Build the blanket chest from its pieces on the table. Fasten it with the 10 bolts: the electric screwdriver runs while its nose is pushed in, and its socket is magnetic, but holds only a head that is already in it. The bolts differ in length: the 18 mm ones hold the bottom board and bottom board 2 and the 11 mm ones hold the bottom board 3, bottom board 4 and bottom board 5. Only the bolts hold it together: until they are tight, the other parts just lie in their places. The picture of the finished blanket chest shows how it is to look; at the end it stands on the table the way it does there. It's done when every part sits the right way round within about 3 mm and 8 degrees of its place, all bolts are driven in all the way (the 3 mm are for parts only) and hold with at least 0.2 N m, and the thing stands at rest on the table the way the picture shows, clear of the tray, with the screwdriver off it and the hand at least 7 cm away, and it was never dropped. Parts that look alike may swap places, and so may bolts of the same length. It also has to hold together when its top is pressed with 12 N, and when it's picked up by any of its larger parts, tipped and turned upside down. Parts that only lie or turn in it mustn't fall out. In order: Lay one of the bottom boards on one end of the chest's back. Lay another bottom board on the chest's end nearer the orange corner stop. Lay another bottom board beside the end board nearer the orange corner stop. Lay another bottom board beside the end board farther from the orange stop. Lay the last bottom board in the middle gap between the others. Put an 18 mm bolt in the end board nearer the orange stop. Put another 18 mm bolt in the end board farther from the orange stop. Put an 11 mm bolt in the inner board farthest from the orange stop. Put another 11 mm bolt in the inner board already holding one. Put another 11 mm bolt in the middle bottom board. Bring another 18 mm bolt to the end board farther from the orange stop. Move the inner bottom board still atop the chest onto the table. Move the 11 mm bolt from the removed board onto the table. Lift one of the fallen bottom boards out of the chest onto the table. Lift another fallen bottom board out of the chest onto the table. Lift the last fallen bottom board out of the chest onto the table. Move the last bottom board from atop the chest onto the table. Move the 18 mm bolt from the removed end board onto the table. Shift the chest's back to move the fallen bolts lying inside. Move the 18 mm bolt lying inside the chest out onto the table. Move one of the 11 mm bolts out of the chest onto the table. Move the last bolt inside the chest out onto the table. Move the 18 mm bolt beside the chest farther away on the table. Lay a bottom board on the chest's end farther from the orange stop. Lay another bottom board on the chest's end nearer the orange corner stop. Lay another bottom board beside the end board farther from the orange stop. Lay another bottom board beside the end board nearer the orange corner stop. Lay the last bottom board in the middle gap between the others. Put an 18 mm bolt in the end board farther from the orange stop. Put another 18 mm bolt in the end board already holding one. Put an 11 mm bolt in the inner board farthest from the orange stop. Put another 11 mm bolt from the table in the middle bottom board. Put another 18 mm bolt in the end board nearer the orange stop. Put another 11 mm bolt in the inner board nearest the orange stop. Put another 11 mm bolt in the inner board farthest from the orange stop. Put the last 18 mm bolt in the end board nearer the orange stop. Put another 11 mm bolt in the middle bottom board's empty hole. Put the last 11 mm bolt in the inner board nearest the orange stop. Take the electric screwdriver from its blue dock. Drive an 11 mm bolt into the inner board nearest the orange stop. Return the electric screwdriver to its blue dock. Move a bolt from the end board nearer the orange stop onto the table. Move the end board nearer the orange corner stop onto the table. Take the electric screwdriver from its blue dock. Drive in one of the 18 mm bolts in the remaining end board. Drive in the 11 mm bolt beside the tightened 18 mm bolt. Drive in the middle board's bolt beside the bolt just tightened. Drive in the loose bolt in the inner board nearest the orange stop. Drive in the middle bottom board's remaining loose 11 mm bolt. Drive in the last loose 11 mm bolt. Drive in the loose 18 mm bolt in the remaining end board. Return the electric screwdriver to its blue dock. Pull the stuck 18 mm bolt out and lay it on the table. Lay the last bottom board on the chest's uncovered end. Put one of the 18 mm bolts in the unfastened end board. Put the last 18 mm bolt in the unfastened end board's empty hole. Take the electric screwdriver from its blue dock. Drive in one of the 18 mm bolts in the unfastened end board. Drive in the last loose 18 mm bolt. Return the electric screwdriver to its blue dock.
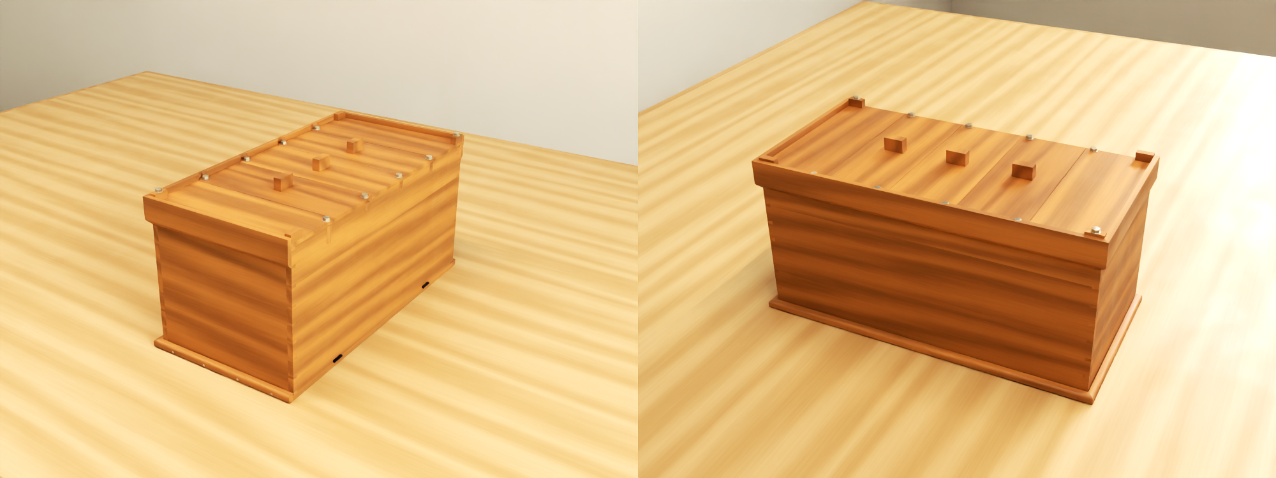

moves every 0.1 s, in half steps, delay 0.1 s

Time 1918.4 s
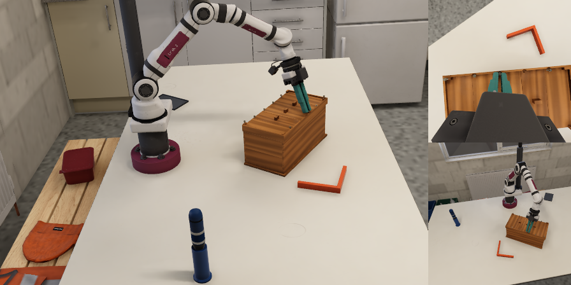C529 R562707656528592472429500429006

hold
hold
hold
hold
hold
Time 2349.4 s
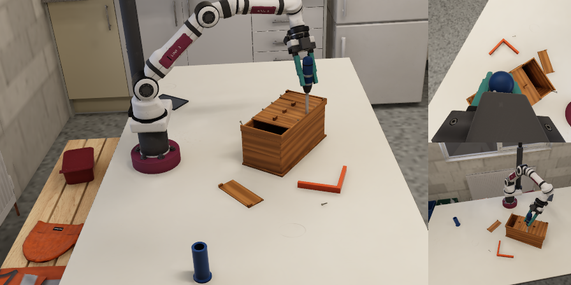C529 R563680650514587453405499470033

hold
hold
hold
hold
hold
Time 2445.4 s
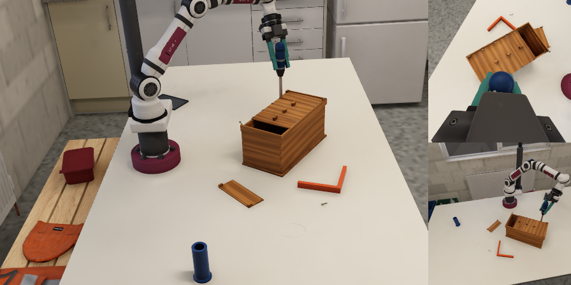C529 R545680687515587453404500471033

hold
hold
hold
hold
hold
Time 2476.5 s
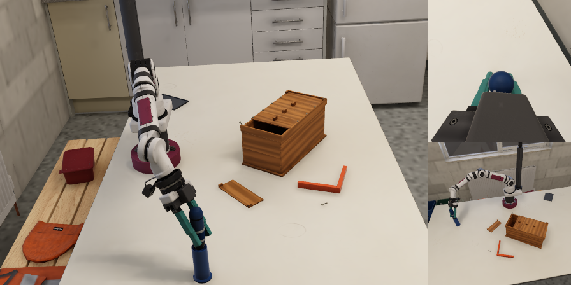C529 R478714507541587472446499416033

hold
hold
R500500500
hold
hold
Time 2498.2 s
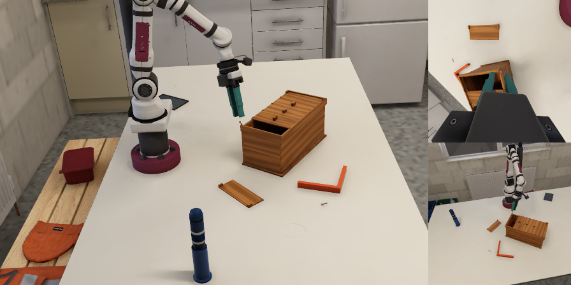C529 R506701644515595473447531579022

R502508498500500496500
R504512500500500496500
R506514502500500496500
R506516502502500496500
R506514500502500496500
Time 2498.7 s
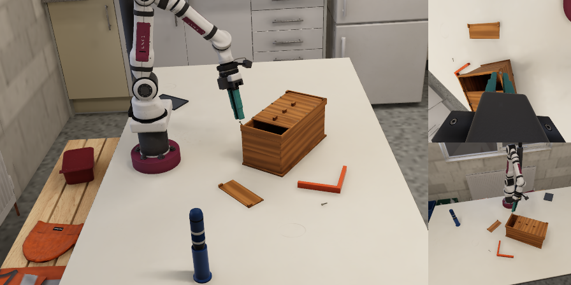C529 R507703644517595472448533579013

R504512498
R504508498
R502504500
hold
hold
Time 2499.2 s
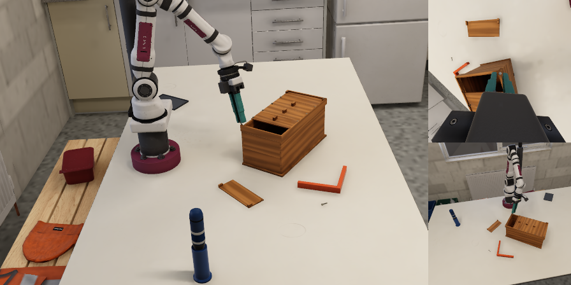C529 R508706644519594473448533579013

R500500500500500500487
hold
hold
hold
hold
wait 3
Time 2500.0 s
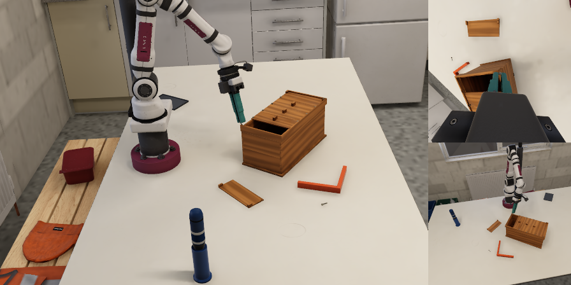C529 R508706644519594473448533579006

hold
hold
hold
hold
hold
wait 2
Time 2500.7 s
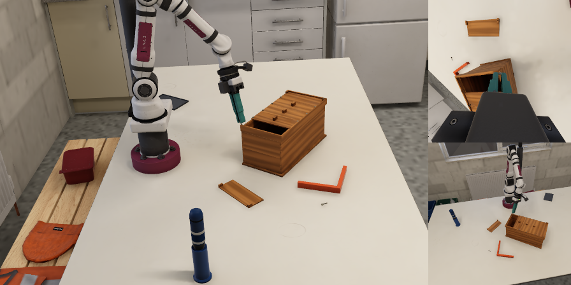C529 R508706644519594473448533579006

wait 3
R498498500
R496496500
hold
R496494500
hold
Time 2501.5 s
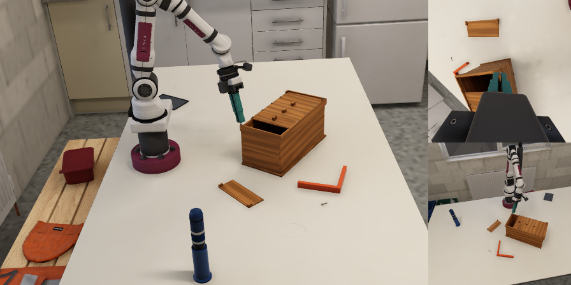C529 R508705644519594473448533579006

hold
hold
hold
hold
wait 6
R500498500
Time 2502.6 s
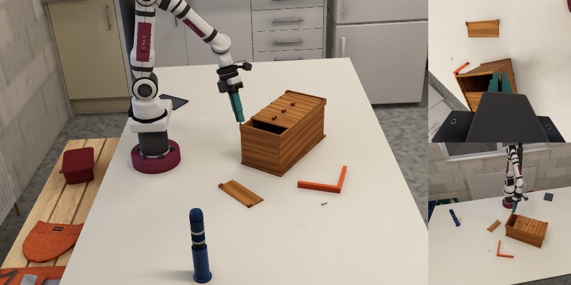C529 R508705644519594473448533579006

hold
hold
hold
hold
hold
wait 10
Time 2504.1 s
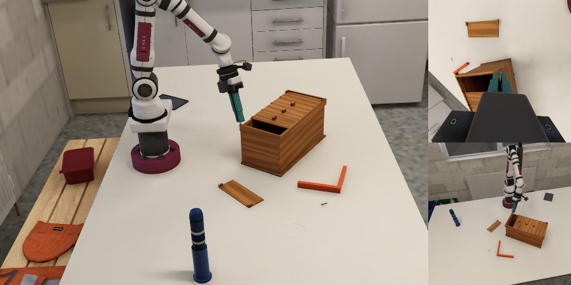C529 R508705644519594473448533579006

hold
hold
hold
hold
hold
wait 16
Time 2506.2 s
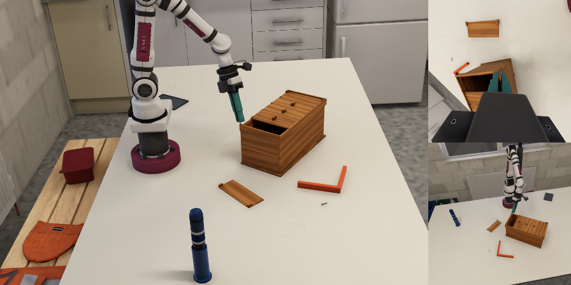C529 R508705644519594473448533579006

hold
hold
hold
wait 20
R500500500
R502502500
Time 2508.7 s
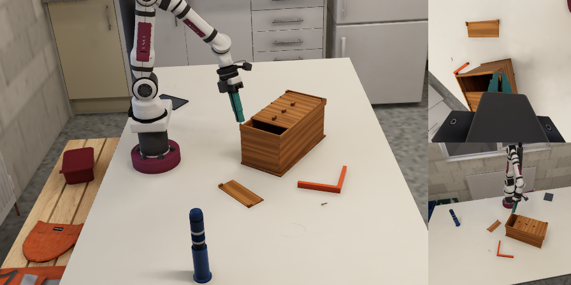C529 R508705644519594473448533579006

R504502498
hold
R502502498
hold
hold
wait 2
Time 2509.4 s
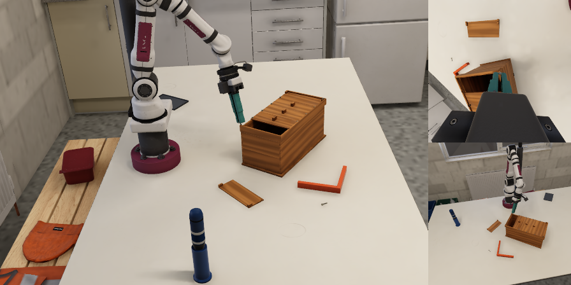C529 R508706643519594473448533579006

hold
hold
hold
hold
hold
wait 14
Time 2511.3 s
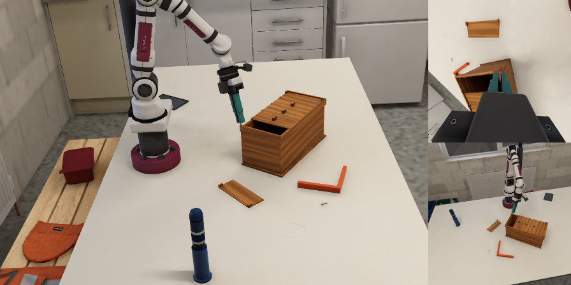C529 R508706643519594473448533579006

hold
hold
hold
hold
hold
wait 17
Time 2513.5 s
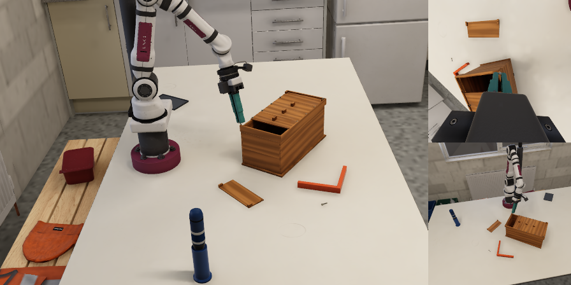C529 R508706643519594473448533579006

hold
hold
hold
hold
hold
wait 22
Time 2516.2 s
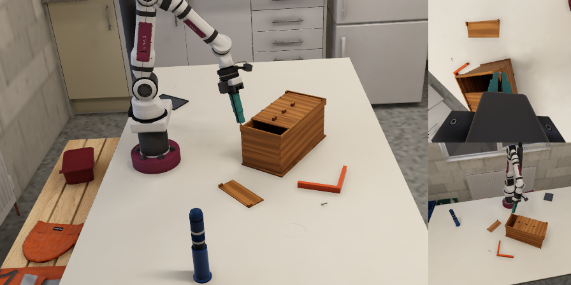C529 R508706643519594473448533579006

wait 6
R502500500500500502500
R502500500500500504500
R500498500500500506500
R502498500501500510500
R502500500501500512500
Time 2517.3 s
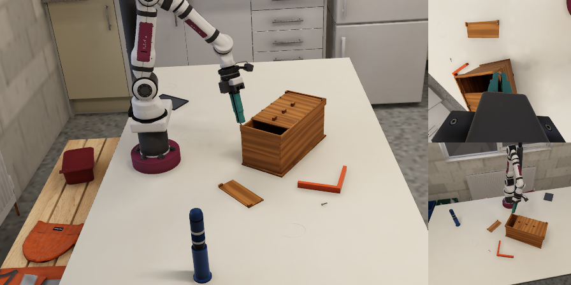C529 R508706643517595473448531579006

R502500500501500514500
R502500500501500514500
R504500500501500512500
R504500500501500512500
R502500500501500512500
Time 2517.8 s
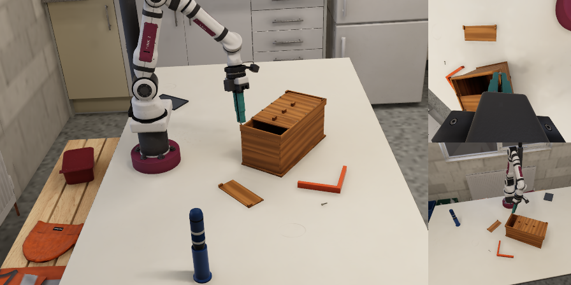C529 R508705643504597474444523580006

R502500500501500512500
R502502500501500512500
R502500500501500514500
R502500500501500514500
R502500500499500514500
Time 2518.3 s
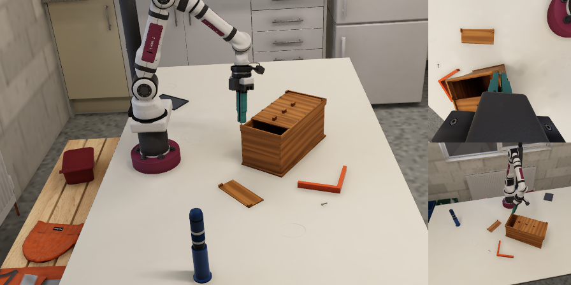C529 R508706643494597476442516580006

R502502500499498512500
R504502500501498512500
R504500500501500514500
R504500500501500514500
R504502500501500512500
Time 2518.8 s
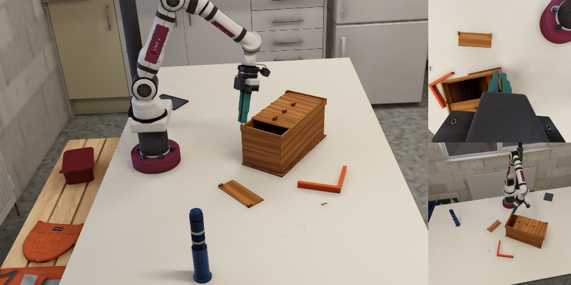C529 R509706643480595476440508580006

R504500500501500512500
R504500502501500512500
R504500500499498512500
R502500500499498510500
hold
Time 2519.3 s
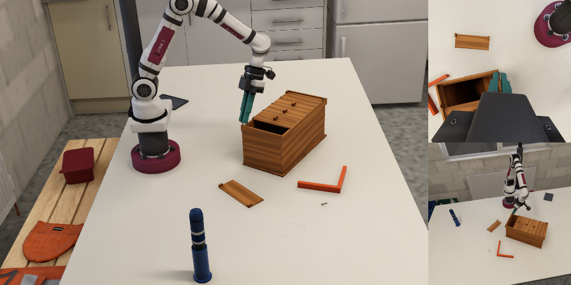C529 R509706643471593477440501580006

R502498502500500502500
R502498502500500502500
hold
hold
hold
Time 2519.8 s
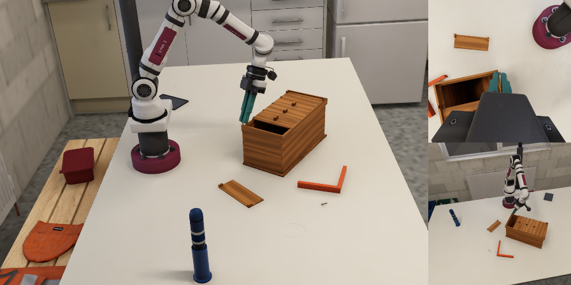C529 R509706644469592477440500580006

hold
hold
hold
hold
hold
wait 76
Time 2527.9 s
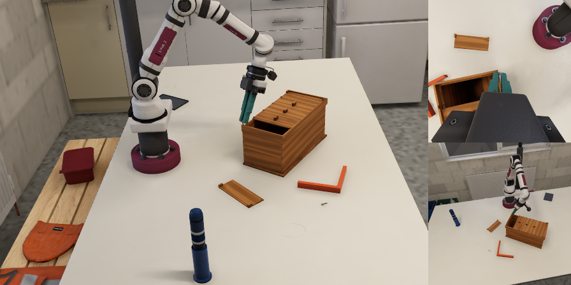C529 R509706644469592477439500580006

hold
hold
hold
hold
hold
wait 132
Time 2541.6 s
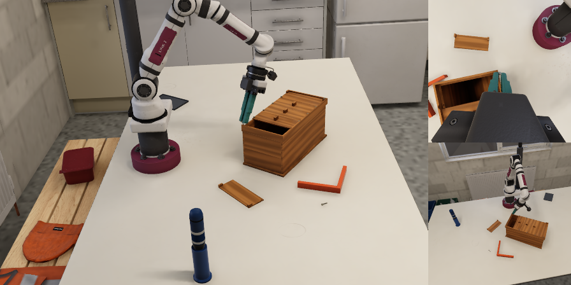C529 R509706644469592477439500580006

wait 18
R500498500500500500509
hold
R500498500498500502515
hold
R500500500500500500500
hold
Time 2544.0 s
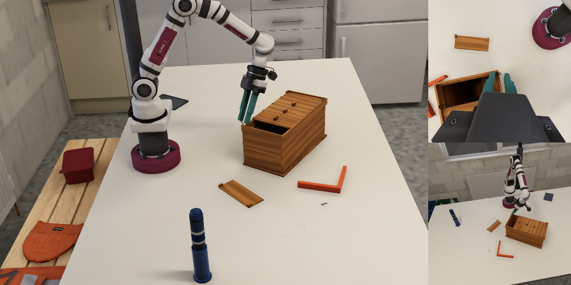C529 R509706644468592476439500580021

hold
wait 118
R500496500
R500490500500504500500
R500486500502510498500
R498484500506518496500
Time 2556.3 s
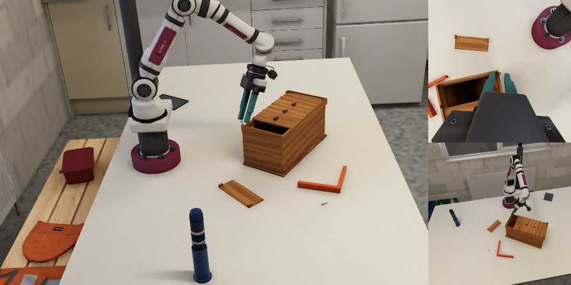C529 R509704644468592477441500581021

R498488500508530494500
R496492500510542493500
R496496498514552493500
R496498498514558495500
R498500500514560497500
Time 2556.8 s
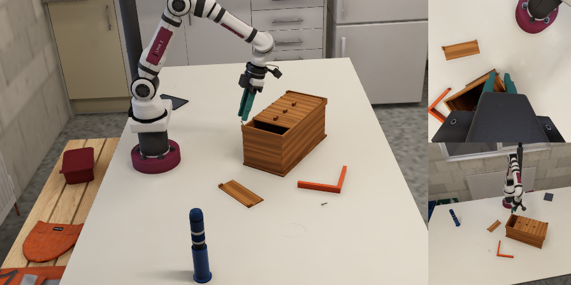C529 R509702643469595497472494596021

R498500502516560501500
R498498502516558503500
R498498502516558505500
R496498500517558509500
R496500498517556513500
